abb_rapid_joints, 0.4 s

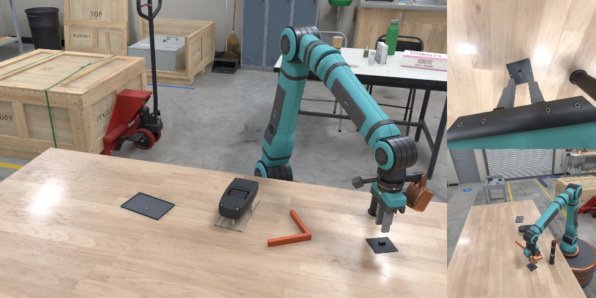R joints -35 7 105 2 67 -77, 587 379 72, -1 3 -100, -93 -36 0, 26. Camera 1648 192 787, -87 -23 -44, -26 97 1
MoveAbsJ [-35.1,7.1,105.1,1.9,67.1,-76.7], vmax, fine, tool0;
g_MoveTo 26.1;

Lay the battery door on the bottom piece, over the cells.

MoveAbsJ [-36.6,8.8,106.2,-0.4,64.6,-76.2], vmax, fine, tool0;
